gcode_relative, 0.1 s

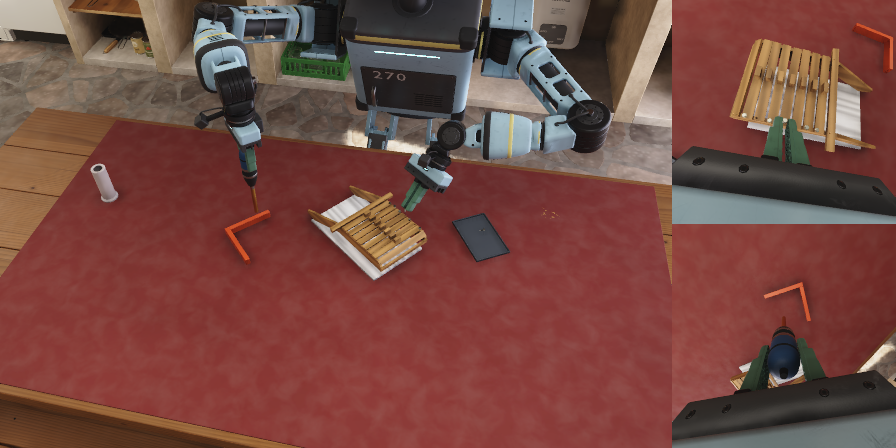R 566 -313 294, 0 0 -100, -77 -64 0, 36. L 465 61 115, 48 -40 -78, -64 -77 1, 6. Base. Camera 1561 153 1241, -65 -17 -74, -22 97 -3

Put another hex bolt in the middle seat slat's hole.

T1 G91 G1 X0.0 Y0.0 Z0.0 A0.0 B0.0 C0.0 S26.4
T2 G91 G1 X-0.6 Y0.0 Z-0.6 A0.0 B0.0 C0.0 S0.0
